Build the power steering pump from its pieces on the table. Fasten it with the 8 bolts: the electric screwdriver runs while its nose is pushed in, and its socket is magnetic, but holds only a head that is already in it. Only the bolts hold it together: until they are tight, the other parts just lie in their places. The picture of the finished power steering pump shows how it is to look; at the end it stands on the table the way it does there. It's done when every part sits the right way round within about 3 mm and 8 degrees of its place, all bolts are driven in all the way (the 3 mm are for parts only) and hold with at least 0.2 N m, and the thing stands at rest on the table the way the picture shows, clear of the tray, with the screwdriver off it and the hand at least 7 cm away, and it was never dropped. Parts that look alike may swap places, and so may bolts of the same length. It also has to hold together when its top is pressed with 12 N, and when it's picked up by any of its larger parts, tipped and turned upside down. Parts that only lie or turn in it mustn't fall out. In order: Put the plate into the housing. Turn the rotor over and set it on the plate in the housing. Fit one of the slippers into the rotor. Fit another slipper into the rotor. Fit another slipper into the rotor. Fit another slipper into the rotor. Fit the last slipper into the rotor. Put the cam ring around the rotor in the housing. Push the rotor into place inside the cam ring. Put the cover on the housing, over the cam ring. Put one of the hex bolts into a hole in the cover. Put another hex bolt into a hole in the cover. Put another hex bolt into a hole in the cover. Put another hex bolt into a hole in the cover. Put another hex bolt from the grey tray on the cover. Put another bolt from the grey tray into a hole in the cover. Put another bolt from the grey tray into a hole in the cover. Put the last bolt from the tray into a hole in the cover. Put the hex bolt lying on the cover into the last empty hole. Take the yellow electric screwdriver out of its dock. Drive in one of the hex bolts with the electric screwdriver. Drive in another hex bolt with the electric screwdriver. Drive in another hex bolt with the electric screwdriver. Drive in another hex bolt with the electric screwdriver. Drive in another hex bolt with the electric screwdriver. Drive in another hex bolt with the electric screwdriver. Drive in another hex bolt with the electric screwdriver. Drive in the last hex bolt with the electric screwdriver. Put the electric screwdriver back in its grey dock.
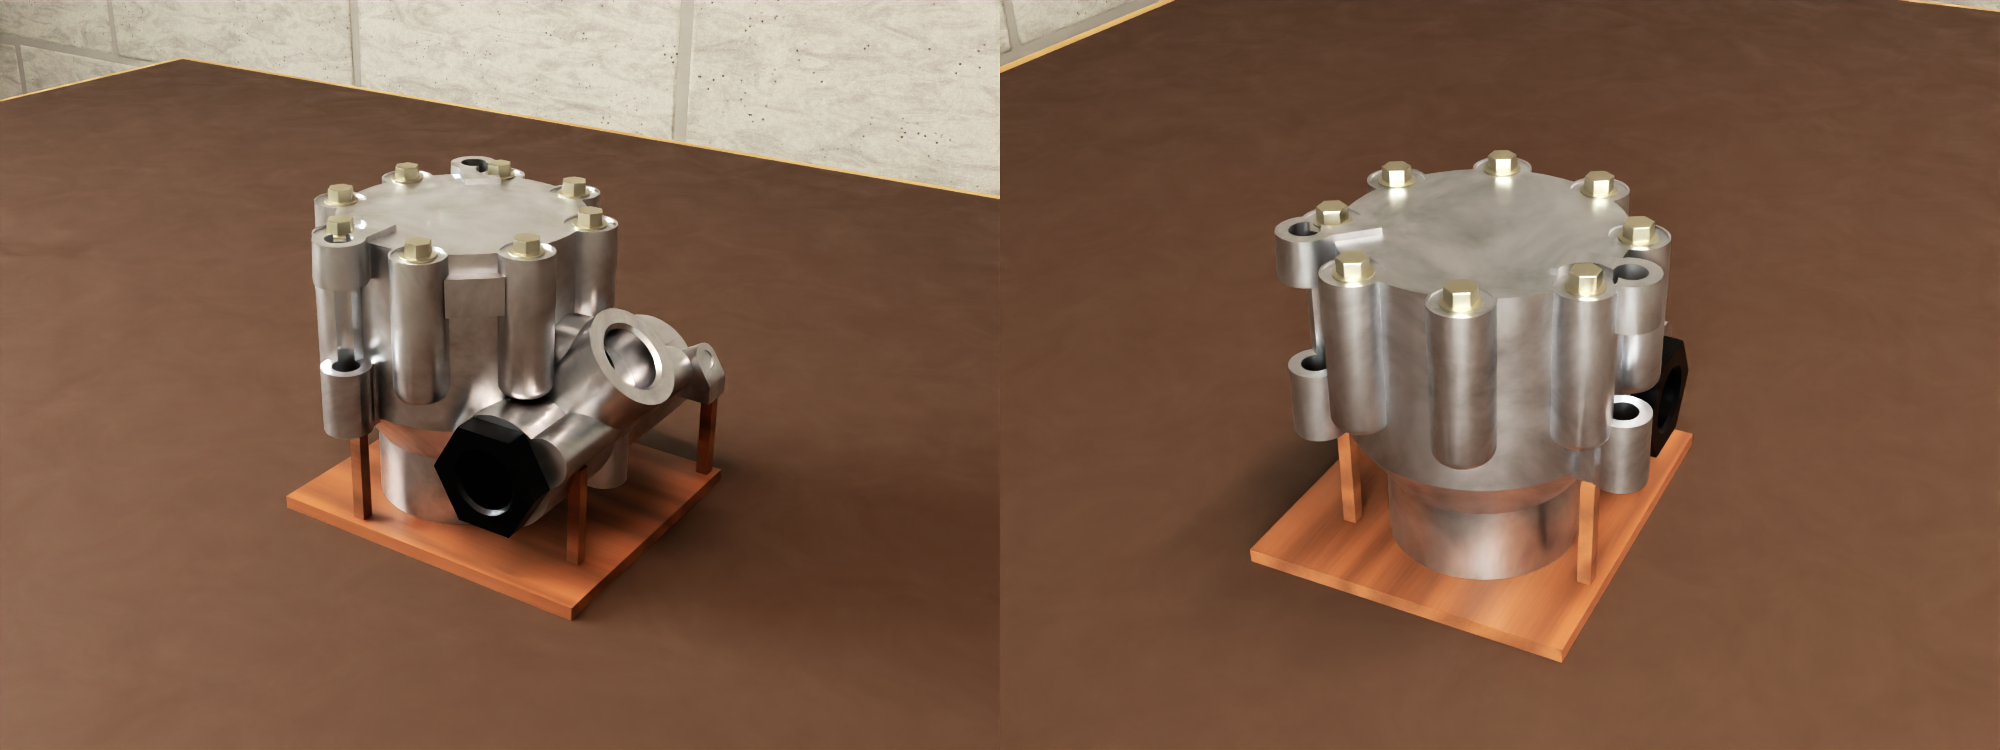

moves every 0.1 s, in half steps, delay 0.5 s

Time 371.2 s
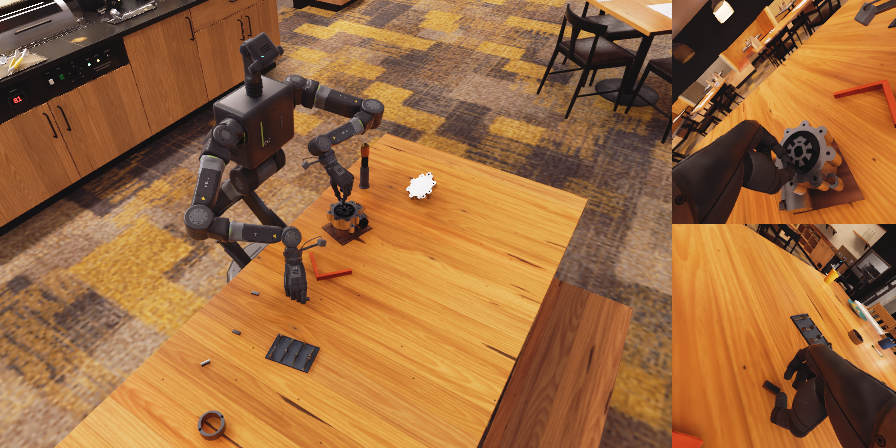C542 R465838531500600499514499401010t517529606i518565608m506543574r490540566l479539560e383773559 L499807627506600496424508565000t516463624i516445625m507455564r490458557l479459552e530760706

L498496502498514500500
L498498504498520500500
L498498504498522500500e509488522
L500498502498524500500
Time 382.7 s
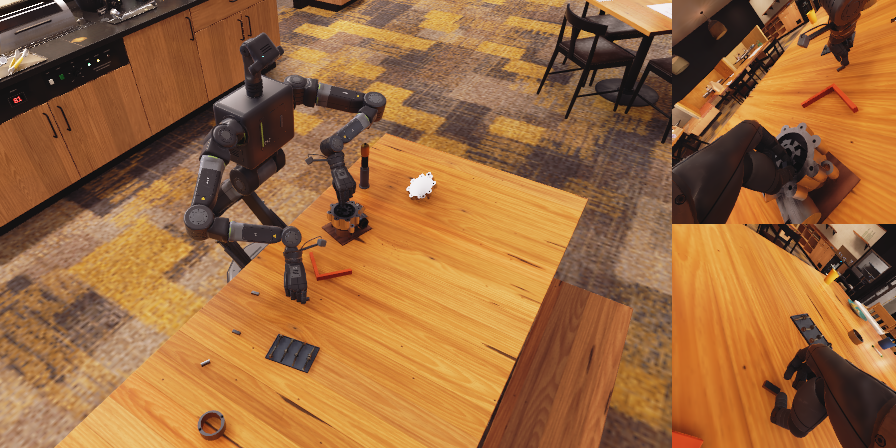C542 R465838531500600499514499401010t517529606i518565608m506543574r490540566l479539560e383773559 L499811626505599490460511591000t516463624i516445625m507455564r490458557l479459552e533759719

R500500502 Lt500494498
R500508502
R500516504
R500520504
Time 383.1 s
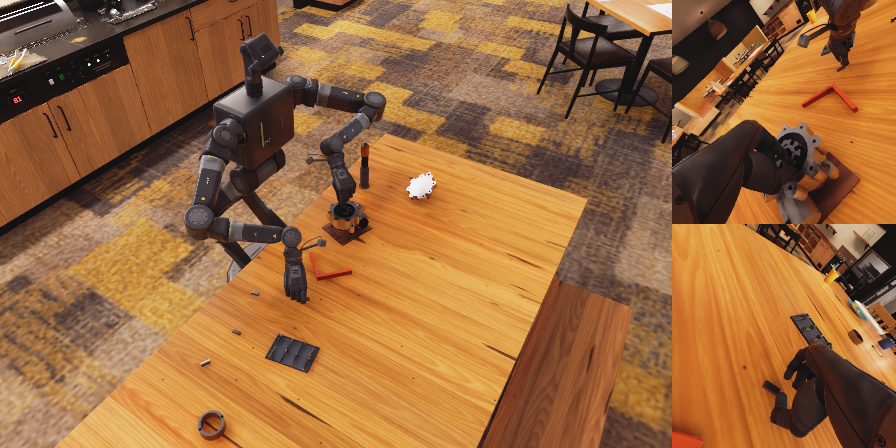C542 R465838531500600499514499401010t517529606i518565608m506543574r490540566l479539560e383773559 L499811626505599490460511591000t516463624i516445625m507455564r490458557l479459552e533759719

R500518504500502500500
R500514504
R498510504 Lt501494499
hold
hold
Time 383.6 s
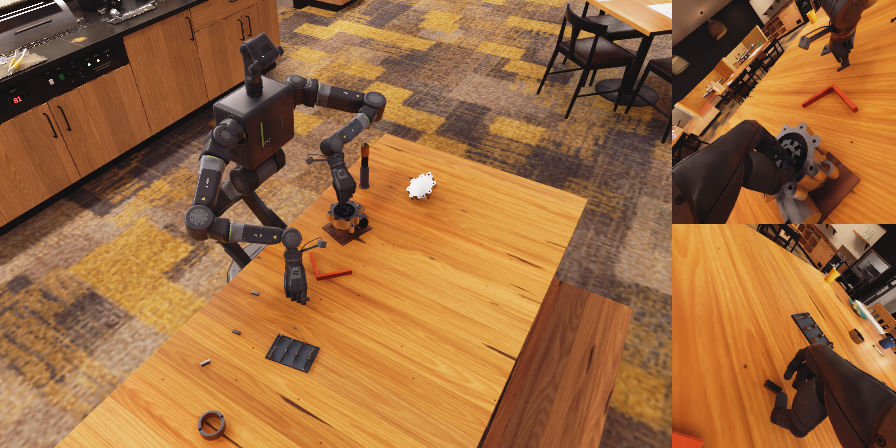C542 R465840531500600499514499401010t517529606i518565608m506543574r490540566l479539560e383774559 L499811626505599490460511591000t516463624i516445625m507455564r490458557l479459552e533759719

Rt500501500i500499500
Rt500505500i500495500 Lt501494498
hold
Rt500504500i501495500
